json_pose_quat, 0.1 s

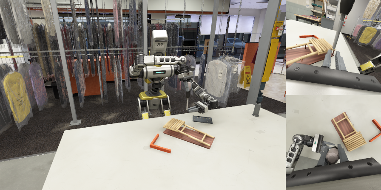R 477 96 286, 35 17 -92, 42 -91 -1, 27. L 469 117 114, 0 -99 -15, -100 -1 1, 14. Base. Camera 1436 -471 630, -92 22 -34, 24 97 -2
{"right": {"position": [0.477, 0.096, 0.286], "rotation": [0.047, -0.957, -0.212, -0.193], "gripper": 0.027}, "left": {"position": [0.469, 0.117, 0.114], "rotation": [0.461, 0.540, -0.533, 0.460], "gripper": 0.014}, "base": [0.000, 0.000, 0.000]}

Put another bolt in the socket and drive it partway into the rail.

{"right": {"position": [0.478, 0.093, 0.286], "rotation": [0.046, -0.957, -0.211, -0.194], "gripper": 0.000}, "left": {"position": [0.466, 0.137, 0.116], "rotation": [0.449, 0.576, -0.534, 0.426], "gripper": 0.009}}
